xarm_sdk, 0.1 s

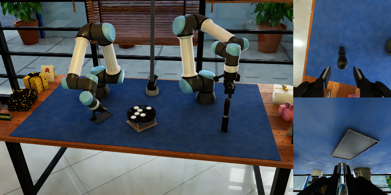R 432 -274 838, -67 4 -74, -6 -100 0, 6. L 449 542 1036, -1 -1 -100, -97 -26 1, 55. Camera 2000 385 1867, -85 -19 -49, -19 98 -4
right.set_servo_cartesian([431.8, -274.0, 838.4, -179.8, 42.2, -3.2])
right.set_gripper_position(61)
left.set_servo_cartesian([448.9, 541.6, 1036.0, 179.3, -0.5, -75.1])
left.set_gripper_position(545)

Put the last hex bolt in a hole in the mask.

right.set_servo_cartesian([432.5, -243.8, 857.8, -179.5, 33.0, -2.8])
right.set_gripper_position(3)
left.set_servo_cartesian([448.7, 541.7, 1036.2, 179.3, -0.5, -75.1])
